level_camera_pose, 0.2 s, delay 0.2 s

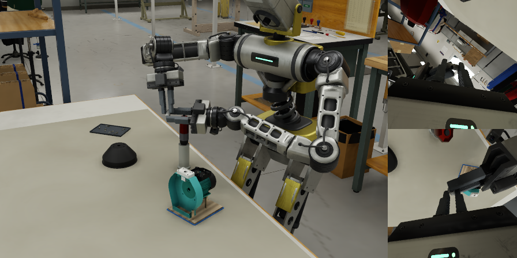R -82 475 1320, 8 92 -39, 94 -20 -27, 14. L -70 492 1319, -98 3 20, -17 40 -90, 27. Base. Camera 724, 0 38 93, 100 -1 0
R480619580508592461594480473014 L483623580402503520483540410027 B500500500

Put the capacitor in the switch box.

R480619580509592461594480473009 L483623580402503520483540410037
